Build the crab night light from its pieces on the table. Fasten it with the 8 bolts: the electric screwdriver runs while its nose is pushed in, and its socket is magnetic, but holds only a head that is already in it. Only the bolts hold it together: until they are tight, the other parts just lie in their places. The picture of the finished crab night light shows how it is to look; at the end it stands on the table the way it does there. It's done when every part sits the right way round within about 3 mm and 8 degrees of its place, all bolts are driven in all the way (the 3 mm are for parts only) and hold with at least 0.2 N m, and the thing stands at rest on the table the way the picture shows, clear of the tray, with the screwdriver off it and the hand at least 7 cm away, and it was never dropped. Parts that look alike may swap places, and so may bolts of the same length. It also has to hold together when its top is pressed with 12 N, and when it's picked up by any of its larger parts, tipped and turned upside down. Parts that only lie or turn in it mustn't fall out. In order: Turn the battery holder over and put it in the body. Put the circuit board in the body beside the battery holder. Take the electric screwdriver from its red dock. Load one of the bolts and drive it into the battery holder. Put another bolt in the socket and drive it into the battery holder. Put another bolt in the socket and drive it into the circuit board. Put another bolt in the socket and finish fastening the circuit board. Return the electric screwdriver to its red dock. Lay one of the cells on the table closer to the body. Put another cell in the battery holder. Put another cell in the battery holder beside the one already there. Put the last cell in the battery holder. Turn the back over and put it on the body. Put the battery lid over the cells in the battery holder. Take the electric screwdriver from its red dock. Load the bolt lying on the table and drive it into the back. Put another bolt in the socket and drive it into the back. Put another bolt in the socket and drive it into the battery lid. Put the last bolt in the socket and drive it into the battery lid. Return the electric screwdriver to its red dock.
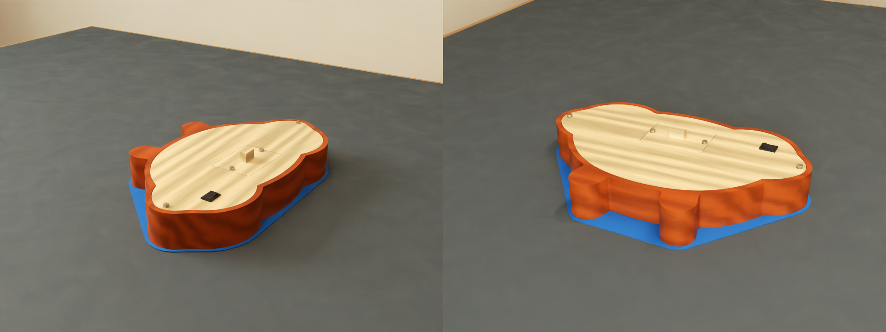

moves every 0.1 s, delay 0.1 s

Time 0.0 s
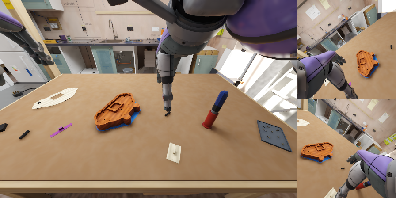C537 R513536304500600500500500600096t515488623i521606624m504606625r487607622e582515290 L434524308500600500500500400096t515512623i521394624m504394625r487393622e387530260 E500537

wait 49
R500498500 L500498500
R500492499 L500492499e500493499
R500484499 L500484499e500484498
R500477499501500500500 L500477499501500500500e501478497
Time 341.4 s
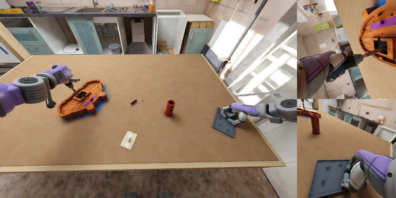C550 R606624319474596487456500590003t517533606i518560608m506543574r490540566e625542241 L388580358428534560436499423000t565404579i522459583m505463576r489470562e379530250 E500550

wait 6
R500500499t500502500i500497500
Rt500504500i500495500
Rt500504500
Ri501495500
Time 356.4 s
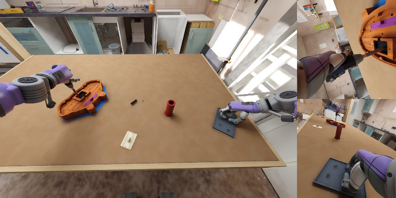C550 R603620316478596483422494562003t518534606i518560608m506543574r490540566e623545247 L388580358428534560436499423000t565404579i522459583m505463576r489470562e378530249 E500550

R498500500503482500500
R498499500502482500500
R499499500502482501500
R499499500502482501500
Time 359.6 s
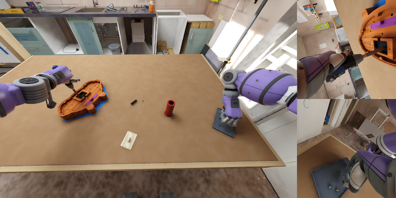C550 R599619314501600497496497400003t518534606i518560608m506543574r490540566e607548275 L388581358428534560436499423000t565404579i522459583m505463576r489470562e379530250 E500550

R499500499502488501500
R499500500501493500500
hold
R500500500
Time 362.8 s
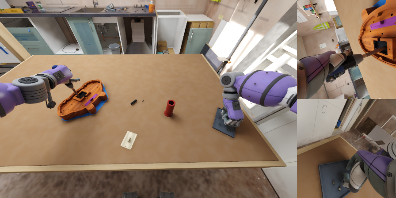C550 R602622314501600499516499401003t518534606i518560608m506543574r490540566e608546274 L388580358428534560436499423000t565404579i522459583m505463576r489470562e379530250 E500550

hold
hold
hold
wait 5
R500501500
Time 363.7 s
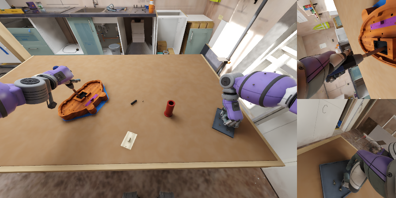C550 R606621314501600500517500401003t518534606i518560608m506543574r490540566e611544274 L391579358428534560436499423000t565404579i522459583m505463576r489470562e382528249 E500550

R500502500
R500502499t500504500i500495500
R501501499
Ri501495500
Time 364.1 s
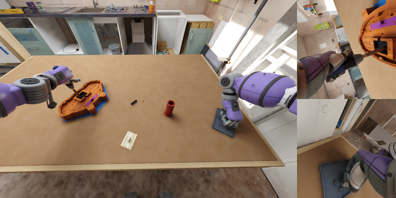C550 R606622314501600500517500401000t518536606i518558608m506543574r490540566e611545274 L391579358428534560436499423000t565404579i522459583m505463576r489470562e382528249 E500550

Ri501495500
Rt500501500i501495499
Rt500501500i500499500
Rt500499499i500499499
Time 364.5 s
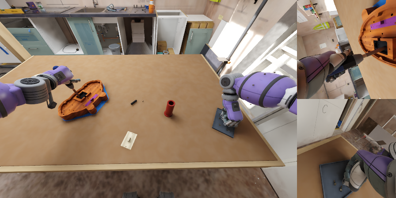C550 R606622314501600500517500401000t518538606i519553608m506543574r490540566e611545274 L391579358428534560436499423000t565404579i522459583m505463576r489470562e382528249 E500550

Rt500500499i500499499m500500497r500500498
Rt500501499i500497499r500500497
Rm500500497
Rm500500497r500500497
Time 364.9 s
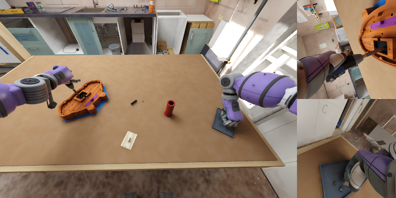C550 R606622314501600500517500401000t518538605i519551607m507544571r490540563e611545274 L391579358428534560436499423000t565404579i522459583m505463576r489470562e382528249 E500550

Rt500502500m500500497
Ri500498499r500501498
Rm500500498r500501498
hold
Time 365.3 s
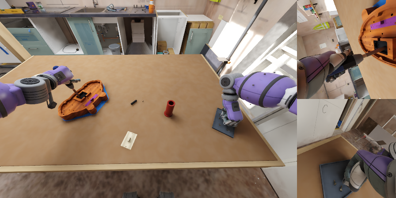C550 R606622314501600500517500401000t517539606i519551607m507544568r490541561e611545274 L391579358428534560436499423000t565404579i522459583m505463576r489470562e382528249 E500550

hold
Rt500502499
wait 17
Rt501500500i500501500m500500502r500500502
Rt500497500i499506500m500499503r500499504
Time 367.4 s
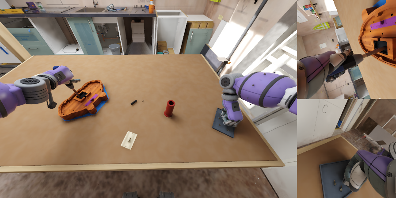C550 R606622314501600500517500401000t517539606i519550607m507544567r490541560e611545274 L391579358428534560436499423000t565404579i522459583m505463576r489470562e382528249 E500550

Rt500495501i499509501m500498504r500499506
Ri499508501m500499504
hold
Rt500499500
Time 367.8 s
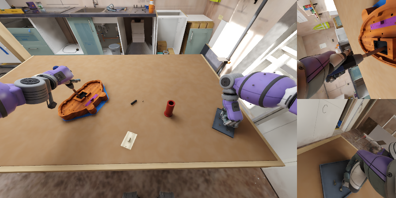C550 R606622314501600500517500401000t517535606i518558608m507542571r490540565e611545274 L391579358428534560436499423000t565404579i522459583m505463576r489470562e382528249 E500550

Rm499501501
Rm499501501
Rm500501501
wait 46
R500499500
R499495500500501500500
R499493500500503500500
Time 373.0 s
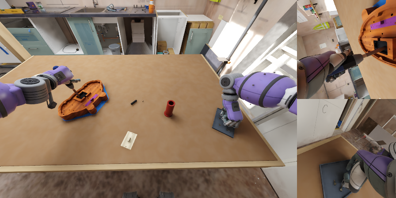C550 R606622314501600500517500402003t517534606i518560608m507543574r490540566e611545274 L391579358428534560436499423000t565404579i522459583m505463576r489470562e382528249 E500550

R500495500501507499500
R500498499502511499500
R499500498502514498500
R499500498502516498500
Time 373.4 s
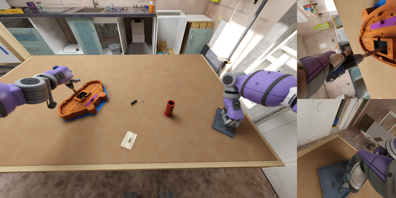C550 R606619314502600501508501400003t517534606i518560608m507543574r490540566e612544273 L391579358428534560436499423000t565404579i522459583m505463576r489470562e382528249 E500550

R499499499502517498500
R499499499502518498500
R498499498502518498500
R498499498501517498500
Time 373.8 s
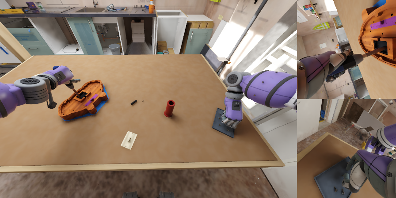C550 R605619313506600503482504402003t517534606i518560608m507543574r490540566e613544271 L391579358428534560436499423000t565404579i522459583m505463576r489470562e382528249 E500550

R499499498501517498500
R499498499501518498500
R498498499500518499500
R498498500500517499500
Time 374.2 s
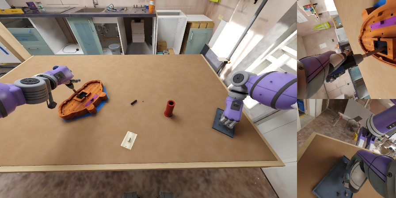C550 R605619313510599503457507410003t517534606i518560608m507543574r490540566e615545269 L392579358428534560436499423000t565404579i522459583m505463576r489470562e382528249 E500550

R498497500500517499500
R498497499499518499500
R498497500498518499500
R498497500498517499500
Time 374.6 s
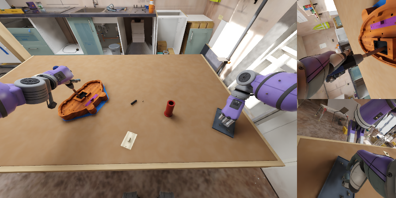C550 R604618313512599500438508422003t517534606i518560608m507543574r490540566e616545267 L391579358428534560436499423000t565404579i522459583m505463576r489470562e382528249 E500550

R498497501499517499500
R498497501499518500500
R498497500498518500500
R498497501497517500500
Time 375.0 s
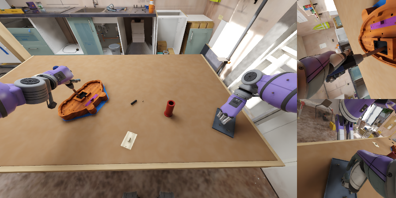C550 R603616313513599493417507444003t517534606i518560608m507543574r490540566e617545265 L391579358428534560436499423000t565404579i522459583m505463576r489470562e382528249 E500550

R497496502497517500500
R498496502497518500500e504496497
R498495501497517501500
R497495502496517501500
